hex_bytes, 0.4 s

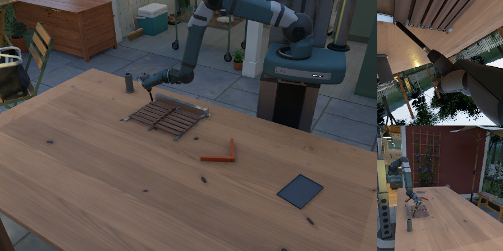R -243 707 1496, -72 -16 67, -66 42 -62, 0, tips 35 64 103, 20 38 68, 6 35 69. Base. Camera 880, -1 55 83, 100 1 0

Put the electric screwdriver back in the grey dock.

7D97B882B816841845FFF800800800800800800800800800800800800
